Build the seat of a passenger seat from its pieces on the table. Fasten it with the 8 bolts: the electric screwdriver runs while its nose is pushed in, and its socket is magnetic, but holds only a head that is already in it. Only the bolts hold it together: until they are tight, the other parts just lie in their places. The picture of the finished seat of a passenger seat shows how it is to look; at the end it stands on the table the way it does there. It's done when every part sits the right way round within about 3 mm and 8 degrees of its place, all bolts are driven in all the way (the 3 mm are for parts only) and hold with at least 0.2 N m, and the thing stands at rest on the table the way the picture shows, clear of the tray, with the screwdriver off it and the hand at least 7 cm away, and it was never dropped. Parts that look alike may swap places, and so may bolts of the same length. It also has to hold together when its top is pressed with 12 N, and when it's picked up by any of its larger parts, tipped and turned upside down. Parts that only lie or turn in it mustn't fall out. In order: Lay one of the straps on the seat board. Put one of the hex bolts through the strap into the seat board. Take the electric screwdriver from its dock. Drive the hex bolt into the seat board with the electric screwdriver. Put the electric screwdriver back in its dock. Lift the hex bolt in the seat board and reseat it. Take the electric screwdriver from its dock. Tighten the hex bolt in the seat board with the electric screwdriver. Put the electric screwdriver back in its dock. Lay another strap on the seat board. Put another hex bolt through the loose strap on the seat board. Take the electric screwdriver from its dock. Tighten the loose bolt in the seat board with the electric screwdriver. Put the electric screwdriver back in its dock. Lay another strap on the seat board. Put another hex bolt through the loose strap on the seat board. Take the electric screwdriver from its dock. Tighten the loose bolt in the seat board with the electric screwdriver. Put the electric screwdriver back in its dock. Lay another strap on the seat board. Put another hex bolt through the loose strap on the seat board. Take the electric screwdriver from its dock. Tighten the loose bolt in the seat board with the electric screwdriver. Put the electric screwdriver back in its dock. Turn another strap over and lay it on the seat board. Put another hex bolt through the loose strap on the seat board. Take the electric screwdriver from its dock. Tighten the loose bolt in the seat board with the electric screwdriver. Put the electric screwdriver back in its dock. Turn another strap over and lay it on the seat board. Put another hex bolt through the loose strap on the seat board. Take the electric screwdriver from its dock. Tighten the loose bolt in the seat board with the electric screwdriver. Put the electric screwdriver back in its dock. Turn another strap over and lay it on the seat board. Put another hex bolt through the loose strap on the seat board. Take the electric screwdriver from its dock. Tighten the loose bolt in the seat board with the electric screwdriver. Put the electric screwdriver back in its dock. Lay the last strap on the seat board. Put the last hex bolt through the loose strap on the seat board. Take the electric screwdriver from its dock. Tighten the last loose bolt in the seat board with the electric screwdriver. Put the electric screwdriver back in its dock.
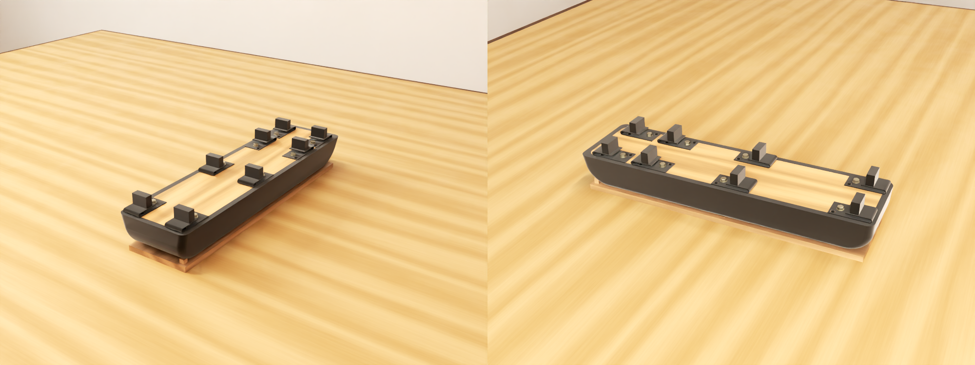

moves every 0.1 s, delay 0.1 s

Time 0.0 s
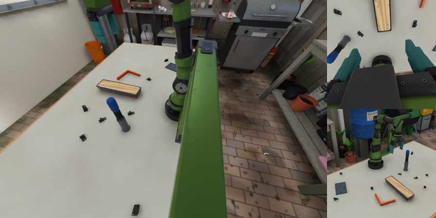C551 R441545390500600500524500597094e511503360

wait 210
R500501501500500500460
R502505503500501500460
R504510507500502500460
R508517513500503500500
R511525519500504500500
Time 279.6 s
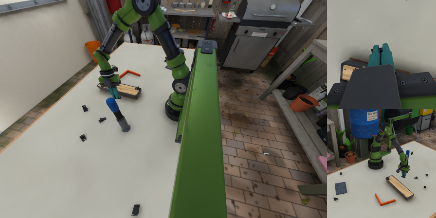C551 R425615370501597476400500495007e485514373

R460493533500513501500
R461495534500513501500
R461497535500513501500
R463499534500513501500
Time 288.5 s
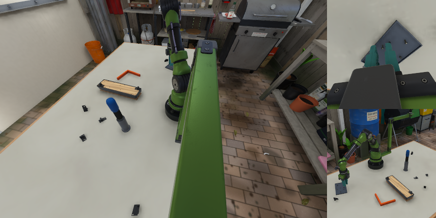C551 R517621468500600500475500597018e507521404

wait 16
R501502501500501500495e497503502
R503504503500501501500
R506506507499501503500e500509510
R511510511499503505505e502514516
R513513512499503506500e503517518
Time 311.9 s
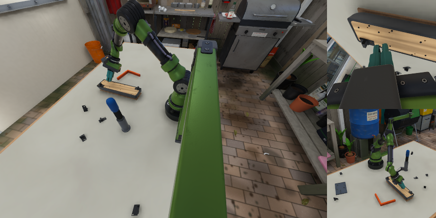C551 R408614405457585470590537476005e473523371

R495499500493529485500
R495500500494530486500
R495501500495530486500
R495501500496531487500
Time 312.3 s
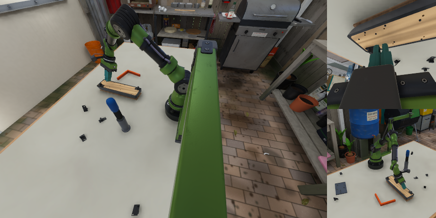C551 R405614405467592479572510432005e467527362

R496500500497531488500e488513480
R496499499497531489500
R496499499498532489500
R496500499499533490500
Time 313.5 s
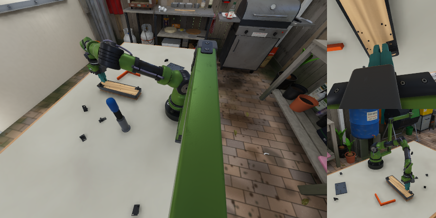C551 R400615404493600504451500413005e455545345

R500504500500503500500
R500502500500501500500
hold
hold
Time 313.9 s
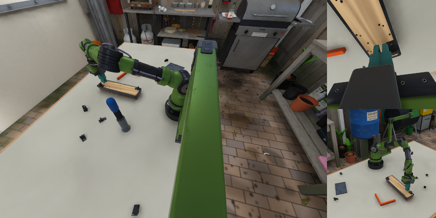C551 R400616404493600504446500416005e454546344

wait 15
R500501499
R498503497
R497505493
R496506490
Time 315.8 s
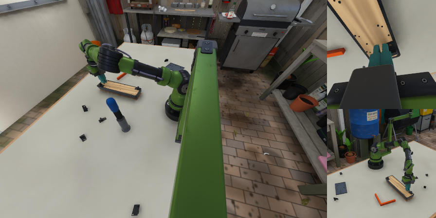C551 R399617403494600505446500416005e454547344

R496506491
R497506494
R498505497
R499504499
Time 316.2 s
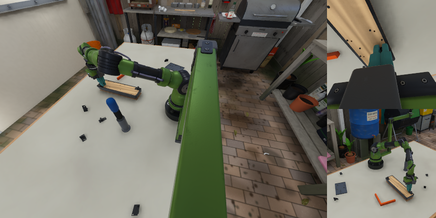C551 R398620400494600505446500416005e454548342

R500503500
hold
hold
hold
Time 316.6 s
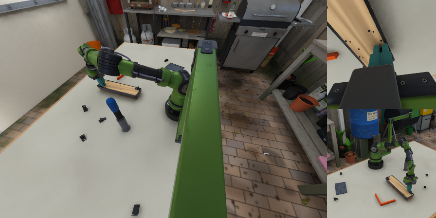C551 R398620400493600505446500416005e454548342

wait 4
R501501500
R501500500
R500499500
R499498499
R499499498
R499500498
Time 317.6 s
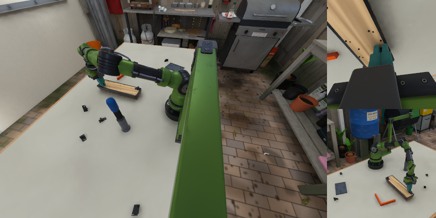C551 R398619400494600504446500416005e454548342

hold
R500501500
R500502500e499504498
hold
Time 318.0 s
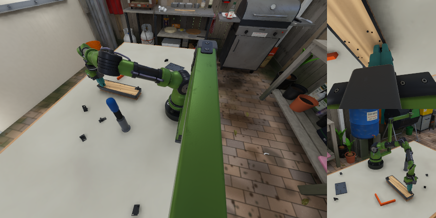C551 R397620399494600505446500416005e454549341

R500501500
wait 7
R501501500
R501502500
R500502501
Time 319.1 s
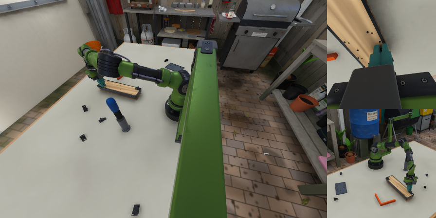C551 R398620399494600505446500416005e453550341

R500502501
hold
hold
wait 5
R500501500500500500514
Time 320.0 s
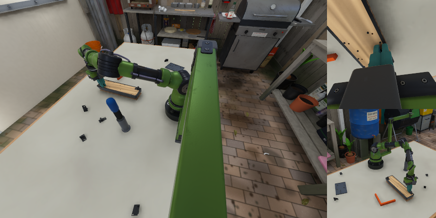C551 R398621400493600504446500416005e453550341

R500501500500500500508
hold
hold
R500500500
hold
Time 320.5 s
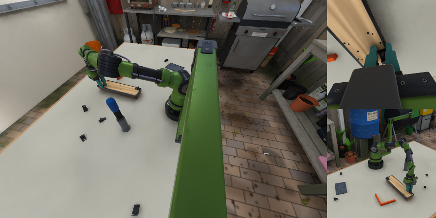C551 R398621400493600504446500416019e453550341

hold
hold
R500498500
R500495500
R501491499
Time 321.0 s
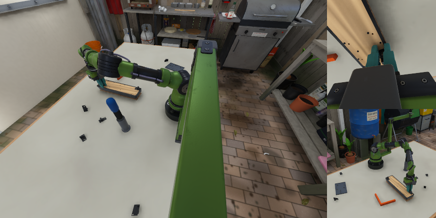C551 R398621400493600504446500416013e453550341

R504486498500500499500
R506485497499500498500
R506487496
R504492497499500499500
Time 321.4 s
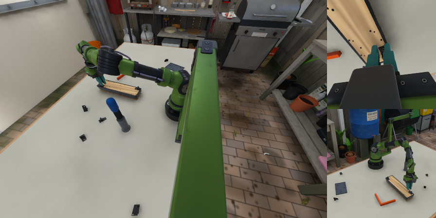C551 R399616399495600504446500416013e455547341

R502496498
hold
hold
hold
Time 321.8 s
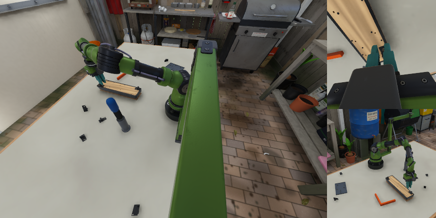C551 R400613398496600503446500416013e456545340

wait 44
R501500500500499500540
R503499499500497500540
R506498498500494500540
R510496497501488500540
R515494496501483499539
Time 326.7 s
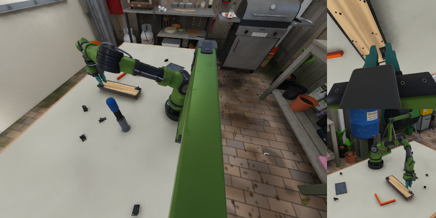C551 R402613398495600503450500413026e456544340

R520492494501477499500
R524491493501472499500
R528491492501469499500
R530490493501468499500
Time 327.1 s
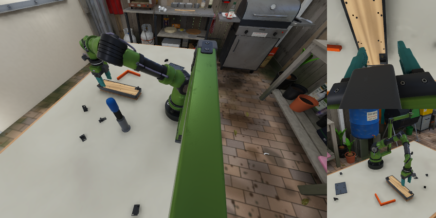C551 R410610395495600503482502402065e463534337

R530490493501467499500
R529490493501467499500
R528490492501467499500
R528490490501467499500
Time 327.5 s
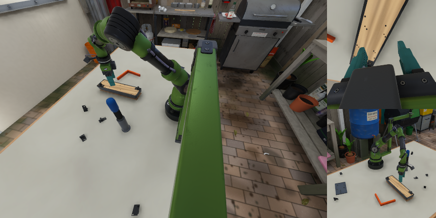C551 R423605392495600502531504405065e475521337

R528489489501467499500
R527489489501467499500
R526490488501467499500
R525491487501468499500
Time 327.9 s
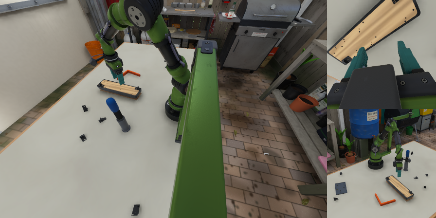C551 R435601387495600501573505432065e491510341

R524491487501468499500e542483525
R523491486501467499500
R521491484501467499500
R520491482501467499500
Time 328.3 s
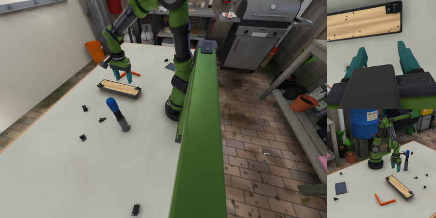C551 R445597381495600501597505476065e510503351

R520491481501467499500e536499528
R519492480501468500500
R518491479501468500500e528502517
R516491477501467500500
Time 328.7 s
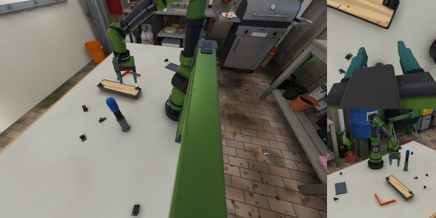C551 R454593373495600500597505525065e526502363

R514492476501467499500
R512494474501467499500e513503507
R510495472501468500500
R509495471501468500500e508502503
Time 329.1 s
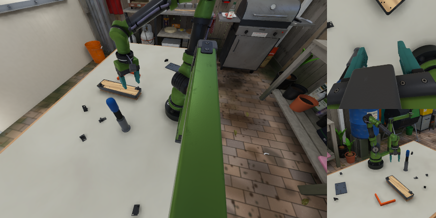C551 R460590363495600500572504569065e535503369

R509494470501467500500
R509494471501467500500e504500498
R508495471501467500500
R507496472501468500500e500499496
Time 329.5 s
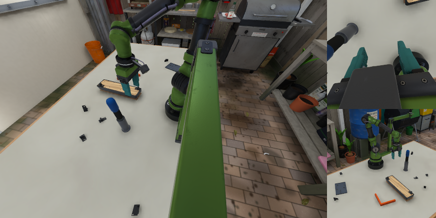C551 R464587350495600500530502595065e538504370

R505496470501468500500
R502497471501470500500e494497491
R499499472500474500500
R494502477500480500500
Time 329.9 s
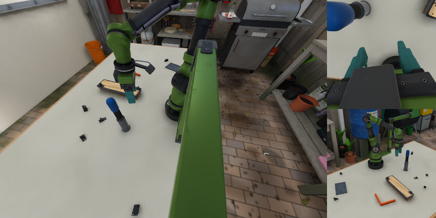C551 R466585337495600499483500599065e536503367

R488506482500487500500e484496483
R482509487500493500500
R479511489
R478511488
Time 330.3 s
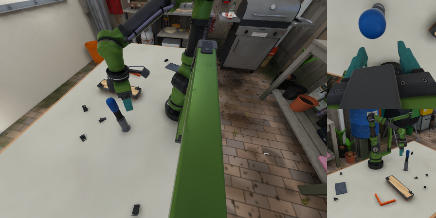C551 R461588329496600499462499592065e529502360

R477509489
R478506492
R484504495
R490502497499500501460
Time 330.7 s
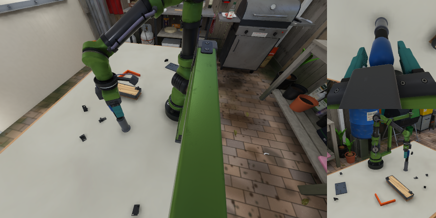C551 R450592324496600499462500592065e517502352

R495501498499500501460
R498500499500500500460
R500500500500500500460
R501500500500500500460
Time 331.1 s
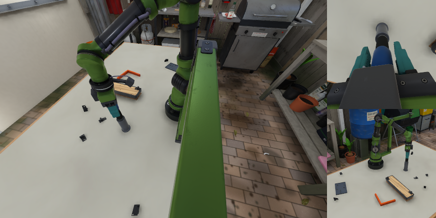C551 R448592323495600498462500592043e516502351

R501500500500500500490
R501500499500500500490
R501500500500500500490
hold
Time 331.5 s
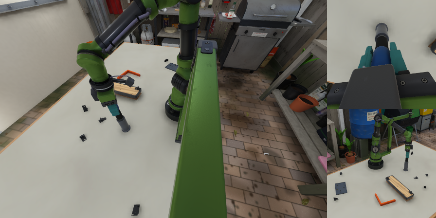C551 R448592323494600499462499592034e517502351

hold
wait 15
R501498499
R501493500
R502484500
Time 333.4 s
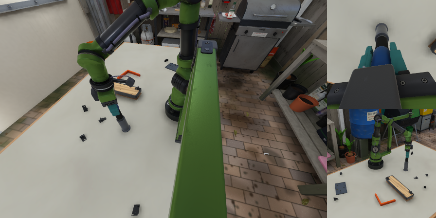C551 R448592323494600498462499592034e517502351

R501474500
R499466500
R499462501
R499460502
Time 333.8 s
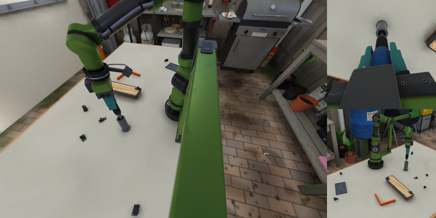C551 R449580323495600498461500592034e520501354

R498461502
R495468506
R491478513
R484489523
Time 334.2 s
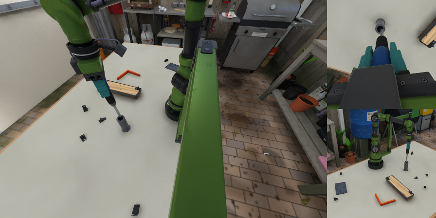C551 R447565326495600498461500592034e523501356

R477497531
R473502538
R470504543
R468503545
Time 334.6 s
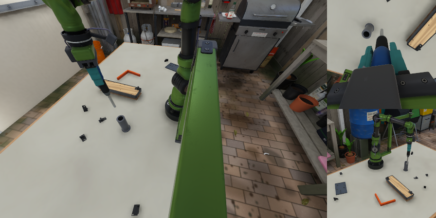C551 R437564340495600498462500592034e518502354

R467503545
R467504543
R468506542
R468507543
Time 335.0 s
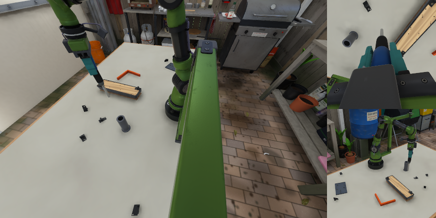C551 R423566359495600498461500592034e505504351

R468505545
R469504544
R470506543
R471508540
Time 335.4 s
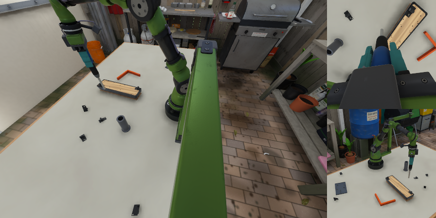C551 R410569379495600498461500592034e488510353

R472509538500500501500
R476510533
R481510527
R488509517
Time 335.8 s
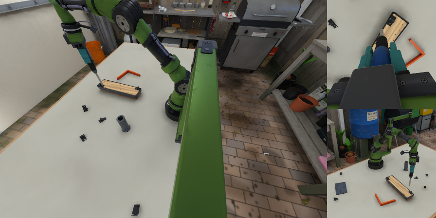C551 R399574395495600498461500592034e473521362

R494508507
R498505501
Re499500496
R500499500
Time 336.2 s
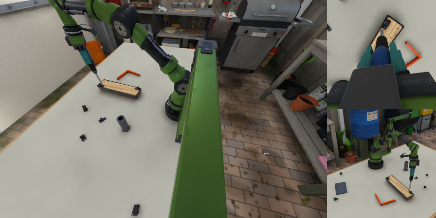C551 R397577398494600498461499592034e469525364

hold
hold
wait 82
R498500502
R496500504
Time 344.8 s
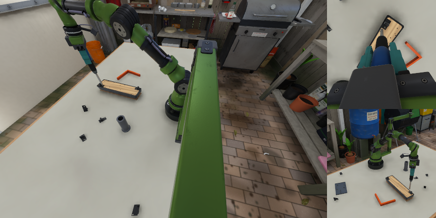C551 R397577398495600498461500592034e469525364

R495502506
R496504506
R497505504
R499504501
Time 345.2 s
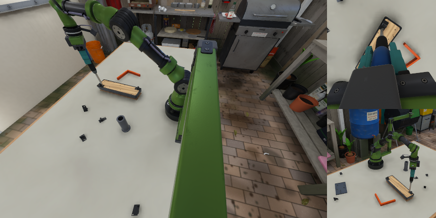C551 R395578400495600498461500592034e467527366

R500504499
R500503499
hold
hold
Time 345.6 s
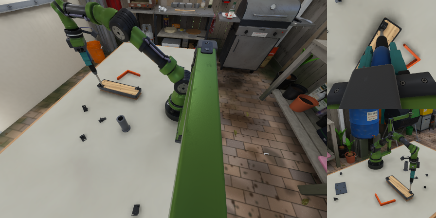C551 R395580400494600498461500592034e467528366

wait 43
R500500500
R501501501
R501501500
R500501500
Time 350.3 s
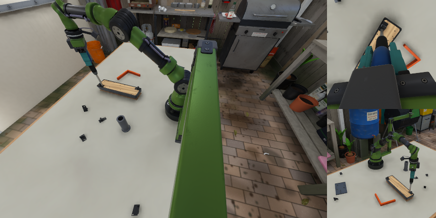C551 R395581400495600498461500592034e467528366

hold
hold
hold
hold
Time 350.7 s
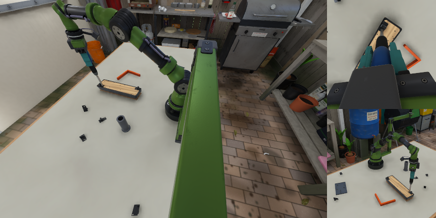C551 R395581400495600498461500592034e467528366

hold
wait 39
R500501499
R500502499
R500502499
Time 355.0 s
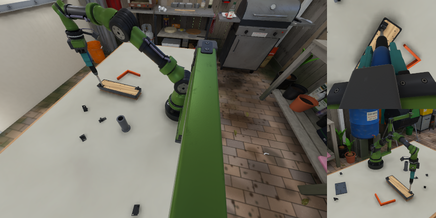C551 R395581400495600498461500592034e467528366

R500503500
R500504500
R500505500
R500505499
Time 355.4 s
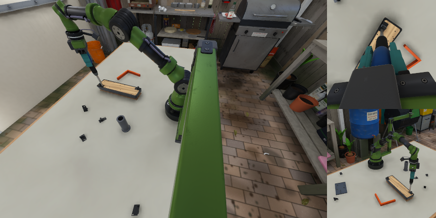C551 R395582400495600498461499592034e467527366

hold
hold
hold
hold
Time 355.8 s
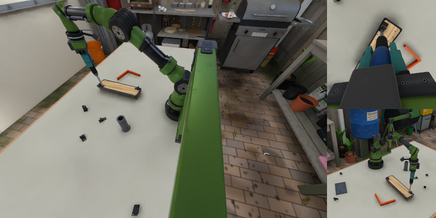C551 R395582400494600499461499592034e467527365

R500504499
R500505499
hold
hold
